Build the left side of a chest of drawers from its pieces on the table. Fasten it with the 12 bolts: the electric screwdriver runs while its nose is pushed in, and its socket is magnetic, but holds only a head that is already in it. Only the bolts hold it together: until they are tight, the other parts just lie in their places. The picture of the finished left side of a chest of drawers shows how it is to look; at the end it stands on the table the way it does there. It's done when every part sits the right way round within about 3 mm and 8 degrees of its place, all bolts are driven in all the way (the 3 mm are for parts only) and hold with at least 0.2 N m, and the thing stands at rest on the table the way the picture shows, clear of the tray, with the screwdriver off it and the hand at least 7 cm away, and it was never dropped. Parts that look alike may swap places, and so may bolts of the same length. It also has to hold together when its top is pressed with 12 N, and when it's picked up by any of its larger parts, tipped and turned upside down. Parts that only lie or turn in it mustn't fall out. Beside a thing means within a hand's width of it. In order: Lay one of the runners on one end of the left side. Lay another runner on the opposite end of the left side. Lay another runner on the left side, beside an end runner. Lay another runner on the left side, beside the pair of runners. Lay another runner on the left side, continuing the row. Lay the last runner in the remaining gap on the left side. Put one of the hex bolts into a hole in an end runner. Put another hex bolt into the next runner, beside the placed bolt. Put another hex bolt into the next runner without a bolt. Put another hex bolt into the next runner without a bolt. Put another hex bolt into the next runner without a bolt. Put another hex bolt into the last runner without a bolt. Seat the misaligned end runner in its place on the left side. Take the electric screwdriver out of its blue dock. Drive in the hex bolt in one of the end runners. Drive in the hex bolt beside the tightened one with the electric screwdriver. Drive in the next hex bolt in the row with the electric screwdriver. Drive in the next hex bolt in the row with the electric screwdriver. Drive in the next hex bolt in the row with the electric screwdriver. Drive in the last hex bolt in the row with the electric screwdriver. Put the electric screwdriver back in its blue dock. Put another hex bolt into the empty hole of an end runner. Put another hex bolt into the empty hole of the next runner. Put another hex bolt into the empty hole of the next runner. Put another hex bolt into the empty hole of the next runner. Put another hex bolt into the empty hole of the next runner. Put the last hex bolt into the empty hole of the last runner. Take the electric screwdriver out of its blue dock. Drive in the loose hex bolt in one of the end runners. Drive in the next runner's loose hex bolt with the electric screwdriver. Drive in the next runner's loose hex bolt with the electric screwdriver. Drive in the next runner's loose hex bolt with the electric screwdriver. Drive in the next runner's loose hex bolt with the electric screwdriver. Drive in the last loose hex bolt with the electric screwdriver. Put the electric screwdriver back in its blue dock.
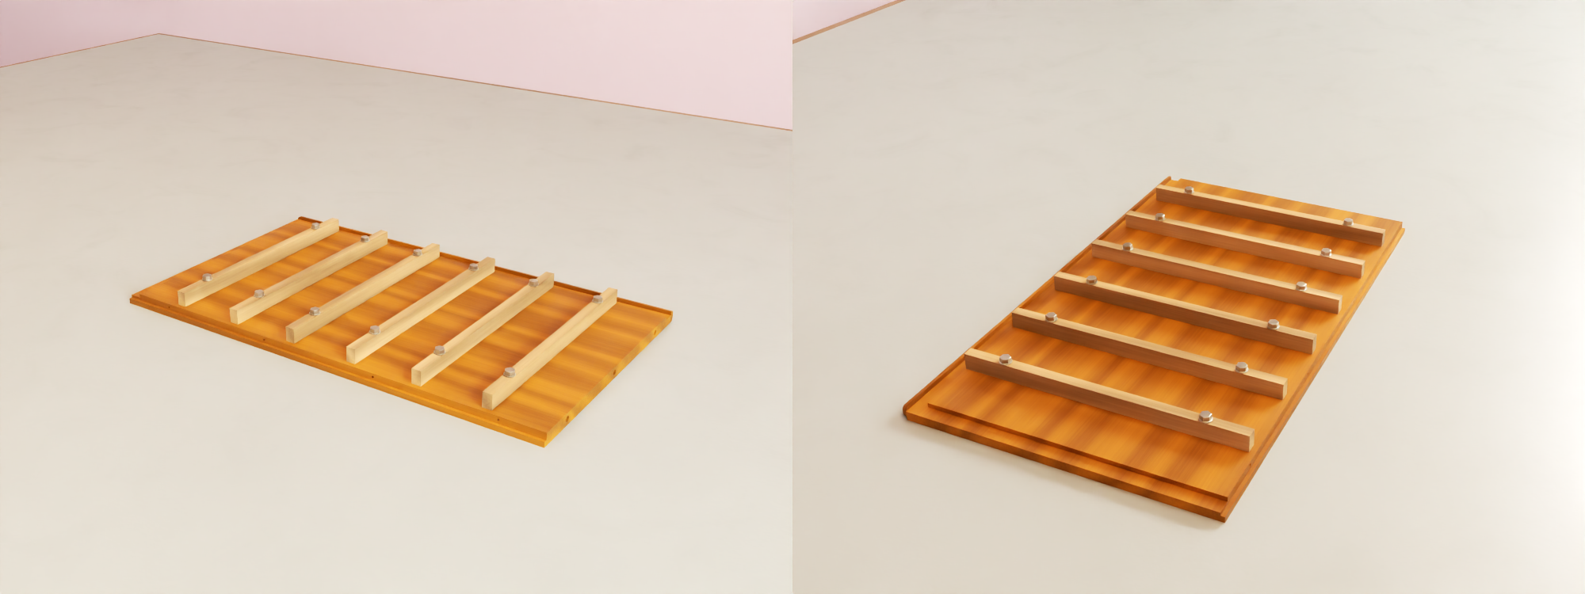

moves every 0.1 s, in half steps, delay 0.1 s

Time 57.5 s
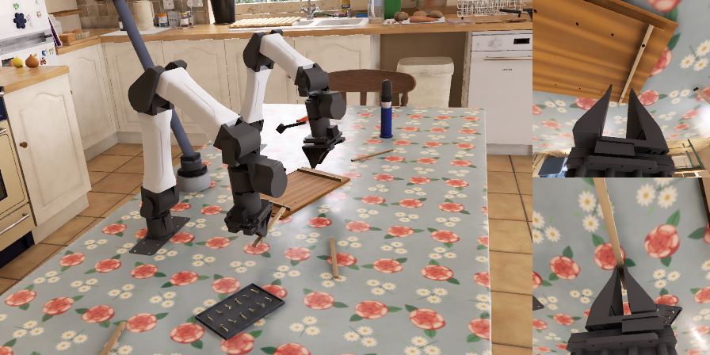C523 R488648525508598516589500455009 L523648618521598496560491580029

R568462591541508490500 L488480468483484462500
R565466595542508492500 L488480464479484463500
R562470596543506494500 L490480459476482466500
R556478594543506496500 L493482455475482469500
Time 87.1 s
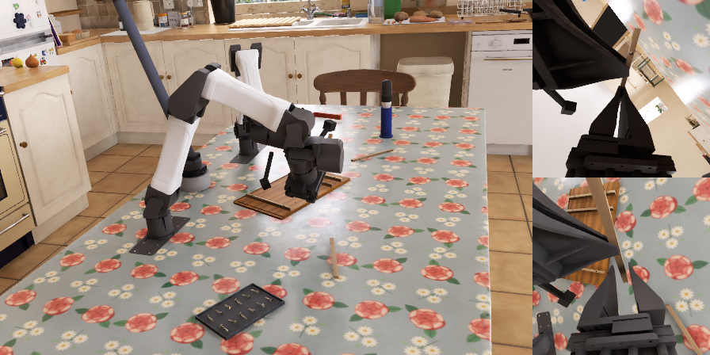C523 R520634559515577561589516458024 L524626563589516457527557577005

R498490505 L509488512520510503500
R499488503 L511490517526512507500
R500484494501500497500 L513488521531514507500
R502480484500500496500 L510486526532514509500
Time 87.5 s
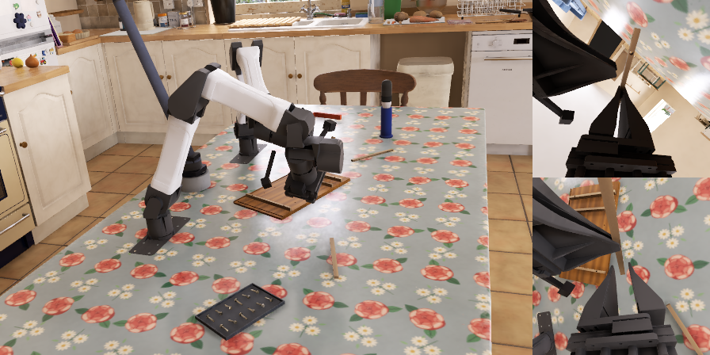C523 R519634559515577562589517458024 L525629565585527455531543585005

R503480475498498494500 L508488531532516511500
R504488466493498498500 L506492536533516513500
R505502457485494500500 L504494543534516515500
R507518452478490500510 L501492547534516515500
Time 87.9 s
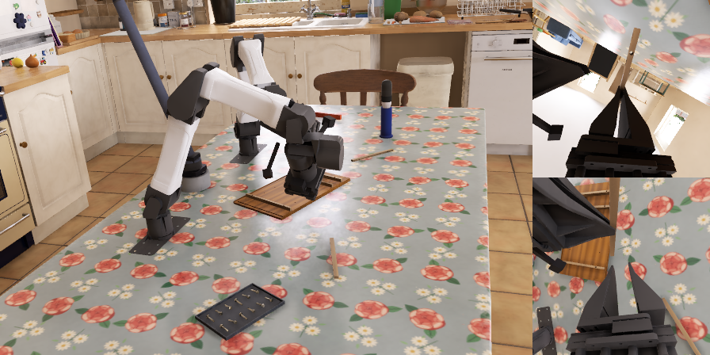C523 R519631554515580558590513459024 L526631572578544455537525589005

R507534446471486498500 L496490551533516517500
R507542441468484500500 L492488555531516518500
R506544438463482499500 L487486561529516519500
R506542433461482500500 L486486563530516521500
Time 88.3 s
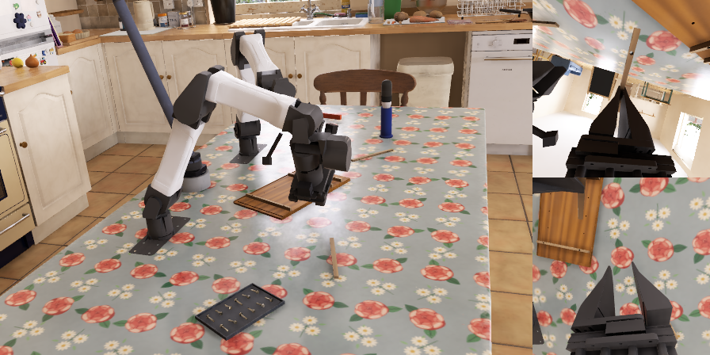C523 R521637545511590542594505465034 L524633582567562460545509589005

R505540431462482502500 L483482565528514521500
R506540429462482502500 L480480568527514524500
R505538425463482504500 L477476572527514524500
R502532424465482505500 L477478567524512523500
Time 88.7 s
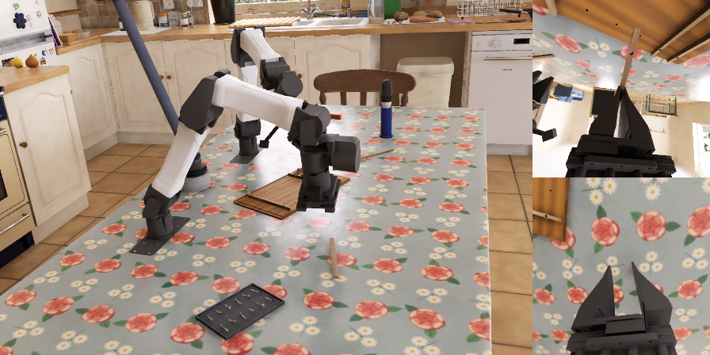C523 R522644533507598520597499475034 L520633595554578469552498585005

R505530421465482505500 L481488550519510521500
R503528421466482507500 L487502533516508519500
R499526427467482509500 L492508523516508518500
R498520436471484509500 L495518519516508519500
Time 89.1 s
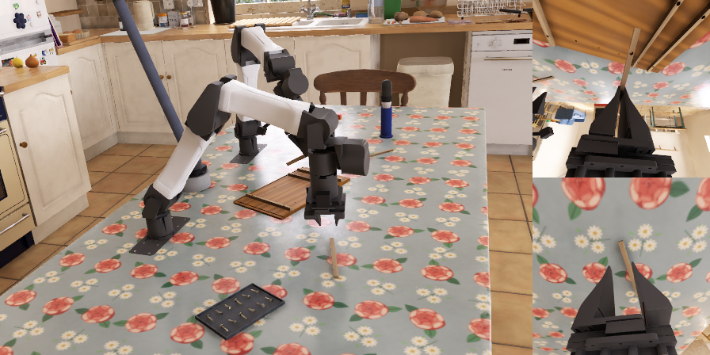C523 R522648519502600498599498486034 L517633602542588476557495582005

R499516449479490506500 L494536517520508524500
R502512461485494506500 L494550517525510531500
R503510475491496504500 L494554517525510535500
R502508484 L492550518524508538500
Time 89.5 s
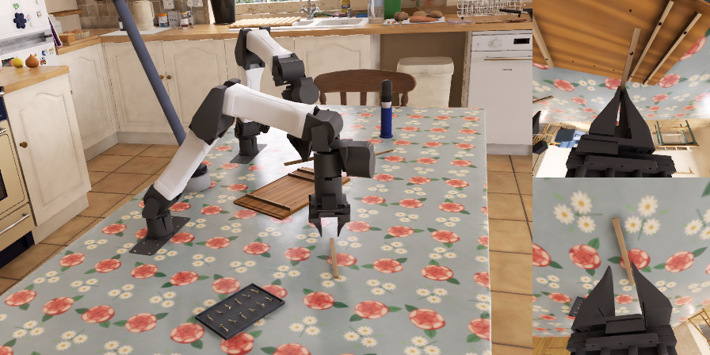C523 R522649513499599488600500491034 L515641606525596487563494577005

L492544518519508538500
L493542514518506534500
L493540509513504527500
L490538502510502520500
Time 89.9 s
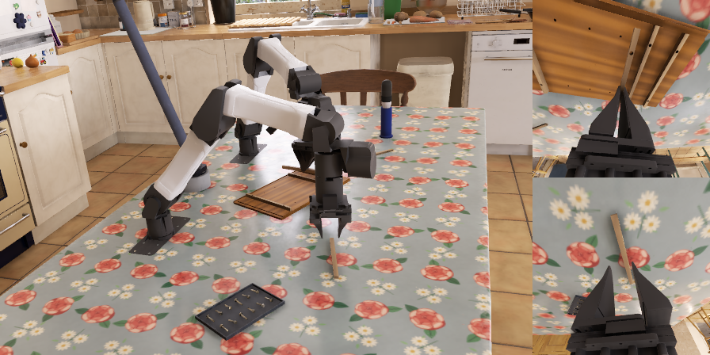C523 R522649512498599487600500491034 L514649608505600498567498574005

L485536495505502513500
L484534491
L486528493
L485524495
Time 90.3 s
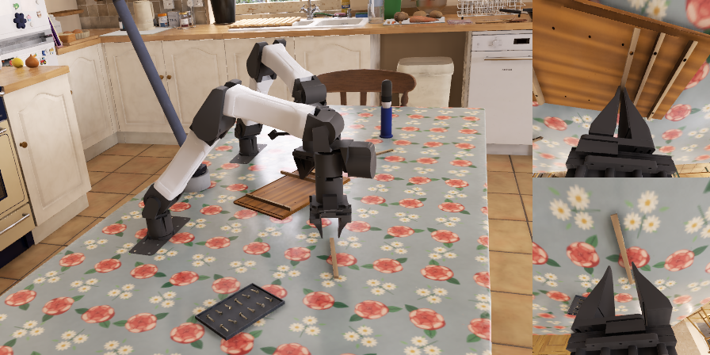C523 R522649512498599487600500491034 L513654608501600499567500574005

L486522497
L488520496
L488518498
L491516499
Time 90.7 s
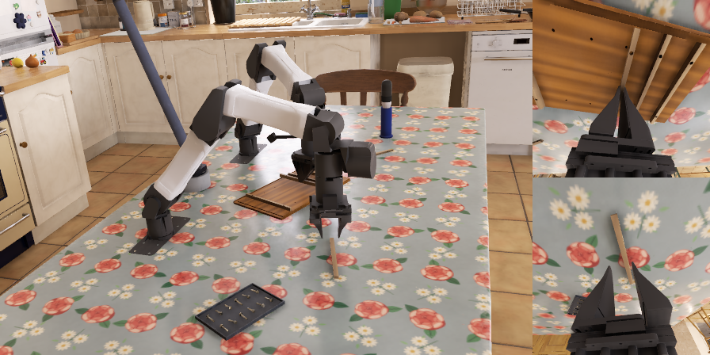C523 R522649512498599487600500491034 L512655607501600499568500574005

L491514499
hold
L493512498
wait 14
R502510488498498501495 L493514498
R504516477 L491514499
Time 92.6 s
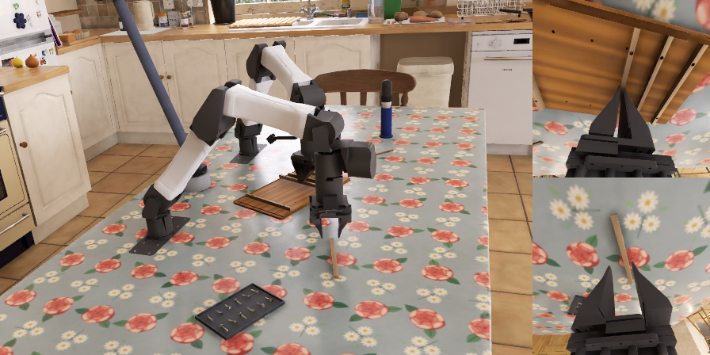C523 R522649512498599487600500491034 L511656607501600499568500574005

R506528461497496499494 L490516497
R506540444497496499500 L490518495
R506546438497496499500 L490518495
R504546445499496498500 L488518496
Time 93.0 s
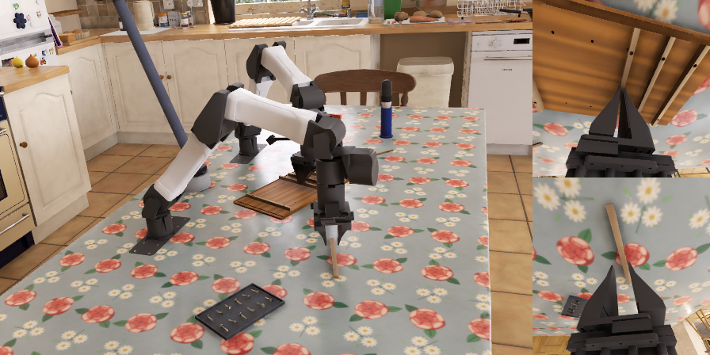C523 R523654506499599486600500494024 L511657607501600499568500574005

R501540459500496500500 L488518498
R497534475501498502500
R494528490
R495520493501500502500
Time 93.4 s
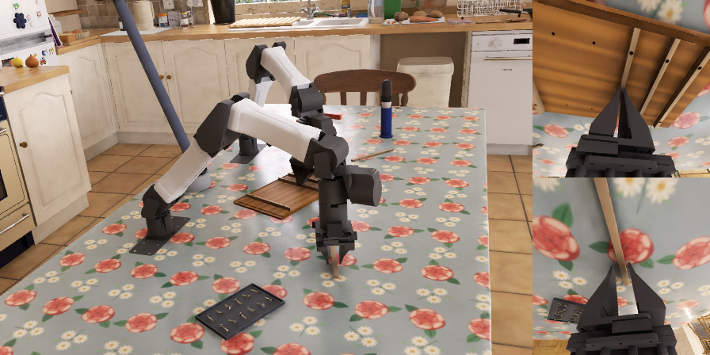C523 R522660500499599486600500495024 L510658607501600499568500574005

hold
R495516498501500504495
hold
R494516496501500504495
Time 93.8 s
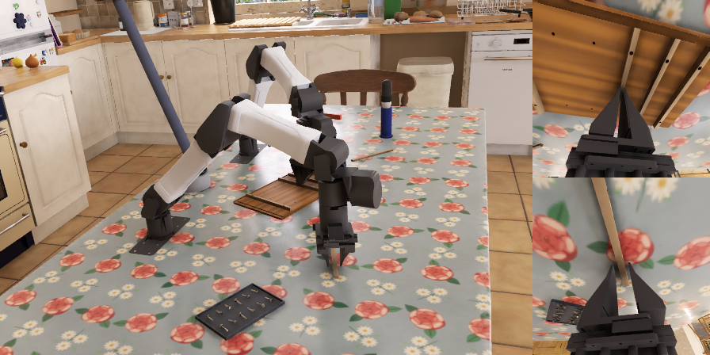C523 R523660500499599486600500495019 L510658607501600499568500574005

hold
R494516496501500504495
hold
R494516496501500504497
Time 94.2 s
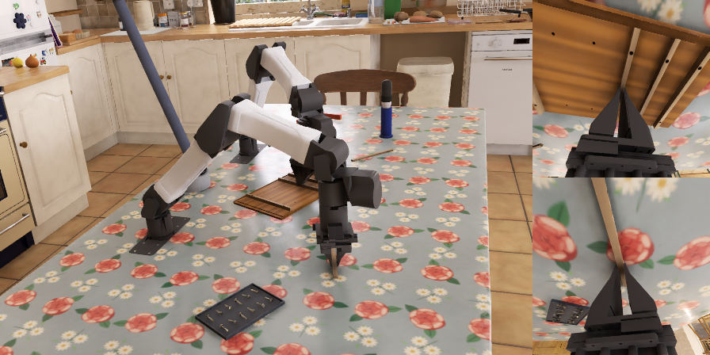C523 R523660500499599486600500495010 L510658607501600499568500574005

hold
hold
hold
R492516497501500504497
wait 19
L493512498501500504515
L493512498501500504510
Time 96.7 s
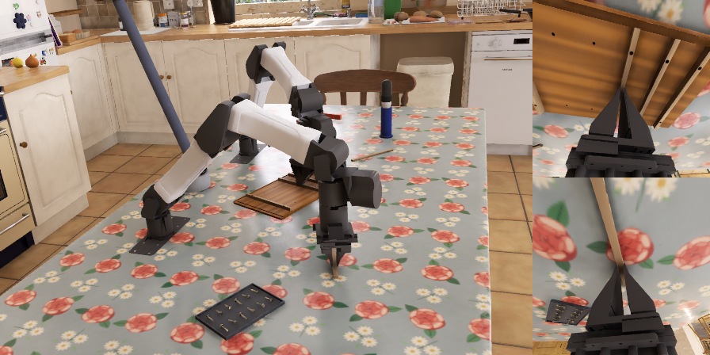C523 R523660500500599486600500495008 L510658607500600499568500574005

hold
L494496496498500501500
L498476494496500500500
L499468492495500498500
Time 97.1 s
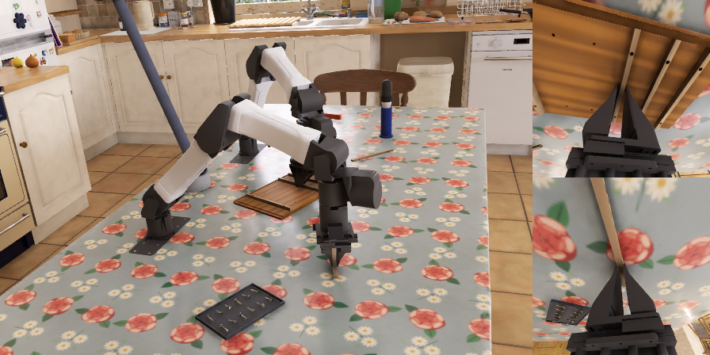C523 R523660500500599486600500495008 L510658607500600500568500574015

L498464490
L500468489
hold
hold
